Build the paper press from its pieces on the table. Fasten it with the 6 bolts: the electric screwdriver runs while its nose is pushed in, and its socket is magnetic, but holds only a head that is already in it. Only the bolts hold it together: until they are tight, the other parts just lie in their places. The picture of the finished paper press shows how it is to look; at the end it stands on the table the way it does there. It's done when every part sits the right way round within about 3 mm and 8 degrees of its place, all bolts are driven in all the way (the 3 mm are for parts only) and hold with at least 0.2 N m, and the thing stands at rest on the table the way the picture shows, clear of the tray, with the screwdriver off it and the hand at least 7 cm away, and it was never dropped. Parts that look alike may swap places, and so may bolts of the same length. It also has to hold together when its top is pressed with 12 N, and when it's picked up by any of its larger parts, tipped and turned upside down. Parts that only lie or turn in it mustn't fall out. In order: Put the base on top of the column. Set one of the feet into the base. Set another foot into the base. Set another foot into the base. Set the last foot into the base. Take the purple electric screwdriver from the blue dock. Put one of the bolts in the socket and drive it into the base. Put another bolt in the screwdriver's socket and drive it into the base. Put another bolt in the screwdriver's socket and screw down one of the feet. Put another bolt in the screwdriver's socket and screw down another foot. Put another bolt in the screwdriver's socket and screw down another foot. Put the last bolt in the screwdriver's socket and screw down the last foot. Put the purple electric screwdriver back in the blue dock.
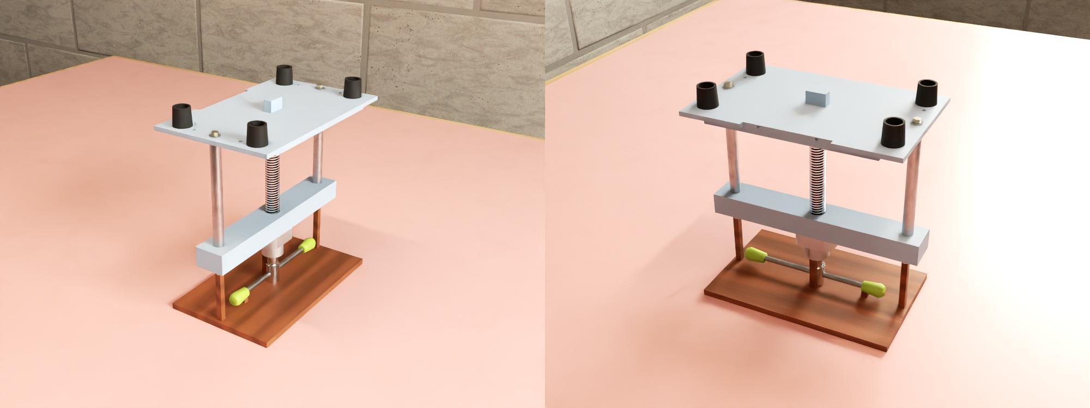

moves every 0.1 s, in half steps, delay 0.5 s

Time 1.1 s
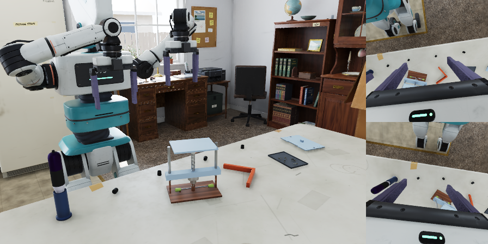C517 R437567497500600501582500557128e375522464 L496556550500600500582500557128e503495624

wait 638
R500492500 L500492500
R500476500e500476500 L500476500e500476500
R500460500e500458500 L500460500e500456500
R500450500e500446497 L500450500e503444500
R500448500e500446497 L500448500e503444500
R500448500e500446497 L500448500e504444501
R500456500e501454496 L500456500e507450501
R500470500 L500470500e507462501
hold
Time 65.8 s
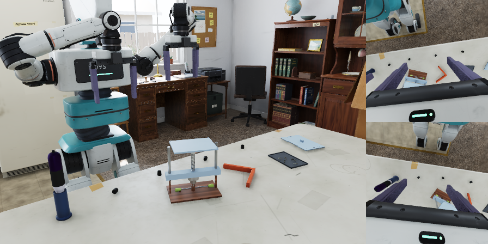C517 R437559497500600501582500557128e375514464 L496548550500600500582500557128e503488624

hold
L500500500
hold
hold
hold
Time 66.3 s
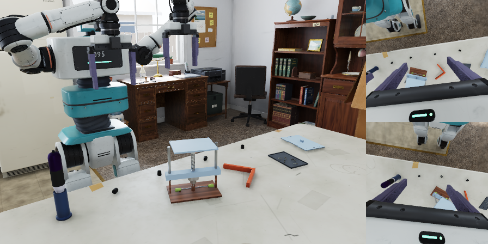C517 R437549497500600501582500557128e375503464 L496538550500600500582500557128e503477624

hold
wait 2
B500500501
R503500503 L501500504 B500500506
R509500506500498500500 L503500511500498500500 B500500514
R514498509500494500500 L506500520500494500500 B500500523
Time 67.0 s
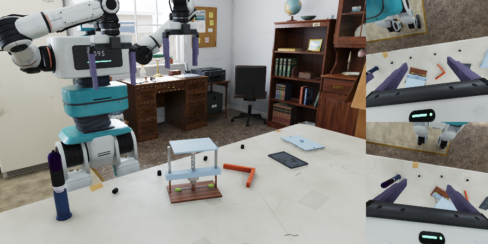C517 R437549497500600501582500557128e375503464 L496538550500600500582500557128e503478624

R518498513500492500500 L505500526500492500500 B500500531
R519500515500494500500 L505500528500492500500 B500500538
R518500514500494500500 L504500526500494500500 B500500545
R516500513500492500500 L503500526500494500500 B500500552
R517500515500492500500 L501500524500494500500 B500500559
R515500514499494498500 L500500524500494500500 B500500564
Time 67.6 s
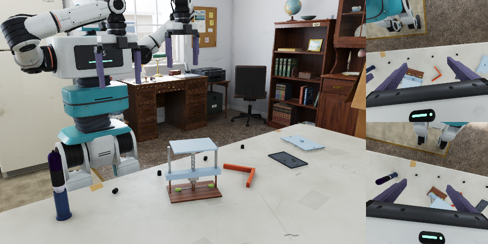C517 R445549502499600501576500565128e385503465 L498538561500600500576500565128e500480635

R511500514499496498500 L498500523502494499500 B500500569
R510500513500496500500 L497498518502496499500 B500500573
R506500513500496500500 L496498515501496502500 B500500576
R505500511500496500500 L497500514501496502500 B500500579
R505500509 L496500512 B500500581
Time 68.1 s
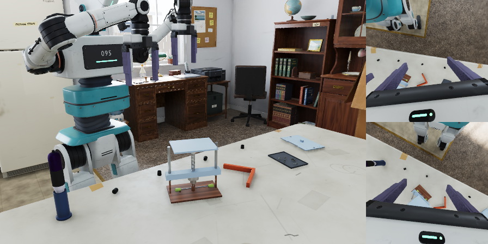C517 R465549522499600500553500585128e413503470 L499538593500600500553500585128e485485663

R502500506500498500500 L496500507502498499500 B500500582
R501500504 L497500505 B500500582
B500500581
L500500500500500500500 B500500579
R498500496 L502500496 B500500577
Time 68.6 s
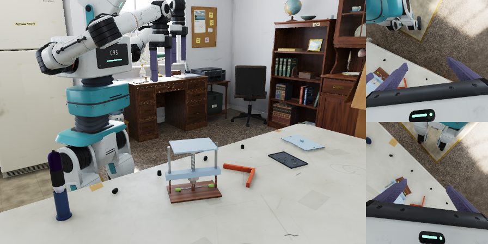C517 R478549546499600500526500597128e445503484 L489538625499600500526500596128e455489689

R498500492 L504500494500502500500 B500500573
R499498490500502498500 L507498493 B500500569
R501500490500504500500 L509498491500504500500 B500500564
R502500488502504500500 L510500490 B500500559
R502500484500504500500 L513500489502504500500 B500500553
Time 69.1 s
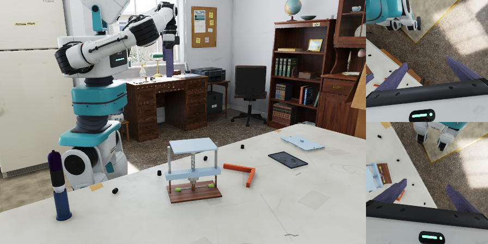C517 R484549575499600500495500600128e470503505 L470538653500600500495500600128e418489704

R501500482500506500500 L516500488500506500500 B500500546
R502500482500506500500 L519500487500506500500 B500500539
R505500481500506500500 L520500486500506500500 B500500531
R506500479500506500500 L521500485500506500500 B500500523
R505500478500508500500 L522500483500506500500 B500500515
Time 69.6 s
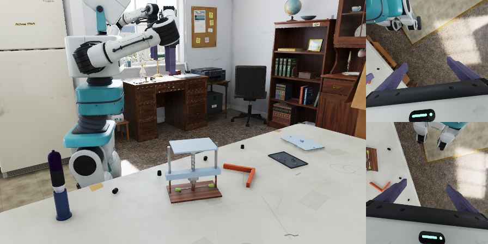C517 R482549594499600500474500597128e486503523 L453538667500600500475500597128e389486705

R504500476500508500500 L524500485500508500500 B500500507
R506500478500506500500 L524500487500508500500 B506500502
R506500483500506500500 L519500487501506498500 B519500500
R505502489 L515500492 B534500500
R509502495499502502500 L513502500499502502500 B546500500
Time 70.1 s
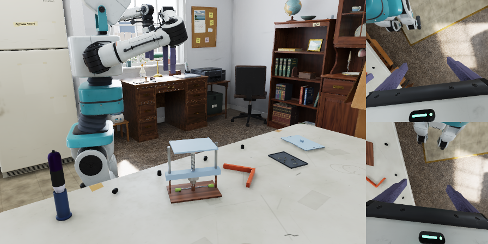C517 R481549598499600500470500595128e492503528 L448538670499600500470500595128e381481702

L508502502 B554500500
B558500500
B556500500
B549500500
B538500500
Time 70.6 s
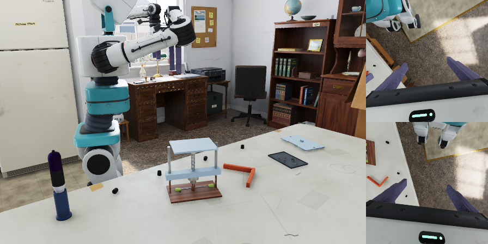C517 R498549598500600500474500596128e505504528 L468538672499600500474499597128e397478703

B525500501
B510500500
R495498497 L496498498 B501500496
R495498491501502498500 L501498494501502498500 B499500489
R502500486500504500500 L511500490501504498500 B501500482
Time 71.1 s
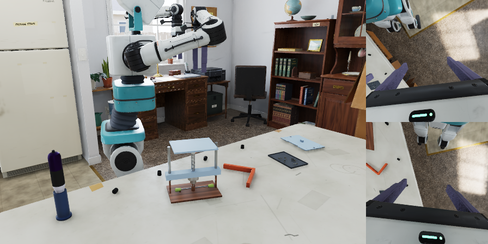C517 R523549605499600499474500596128e532504535 L492538678499600500474500597128e424478710

R508502482500506500500 L522502486500506500500 B504500474
R504502480500506500500 L524500484500506500500 B506500467
R502500479502506501500 L519500484500506500500 B506500460
R501500479500506500500 L517500483500506500500 B507500454
R501500479500506500500 L516500482500506500500 B507500447
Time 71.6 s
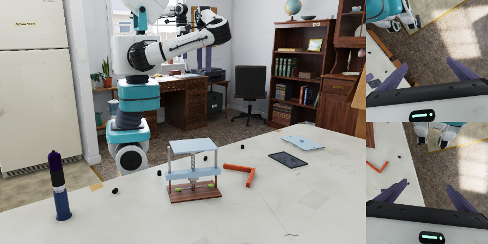C517 R525549601500600500478500598128e533504532 L498538676500600501479499598128e432477710

R500500479499506502500 L517500484500506500500 B508499442
R499500481500506502500 L515500483498506500500 B509499437
R497500483500506500500 L511498484 B510499432
R498500486500506500500 L510500485500504500500 B510500427
R497500488 L507500487500504500500 B510500424
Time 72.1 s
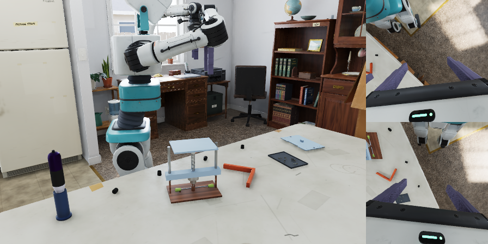C517 R529549582500600500500500600128e525505511 L519538660500600501501499600128e460473705

R496500490500502500500 L504500488500504498500 B510499422
R496500492500502500500 L504500490500504498500 B511499420
R495500492500504500500 L501500490 B511499418
R497500494 L503500493500502500500 B511499417
R497498496 L501500496 B511499417
